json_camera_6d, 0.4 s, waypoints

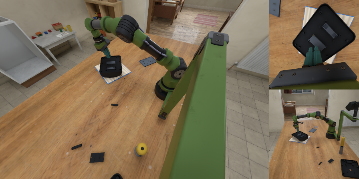R -207 -267 706, 20 51 84, -46 80 -38, 6. Camera 537, 0 -59 -81
{"arm": {"position": [-0.207, -0.267, 0.706], "rotation": [0.866, 0.307, -0.395, -0.458, 0.803, -0.380], "gripper": 0.006}}

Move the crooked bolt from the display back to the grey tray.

{"arm": {"position": [-0.071, -0.287, 0.740], "rotation": [0.681, 0.058, -0.730, -0.475, 0.793, -0.380], "gripper": 0.000}}
